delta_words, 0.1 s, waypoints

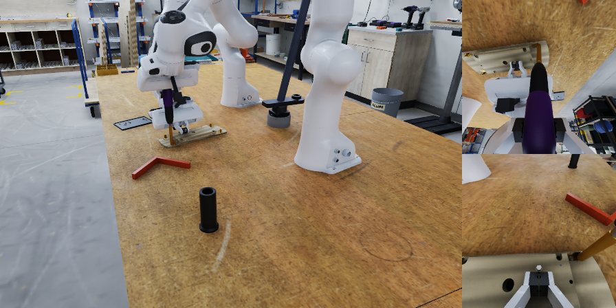R -182 469 1178, 45 55 -71, -84 0 -54, 2. L -219 307 1110, -21 89 40, -89 0 -45, 34. Camera 509, 0 44 90, 100 0 0

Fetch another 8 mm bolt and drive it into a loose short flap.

R down 4 tipaway 0 close 2 L down 4 tipnear 1 close 34
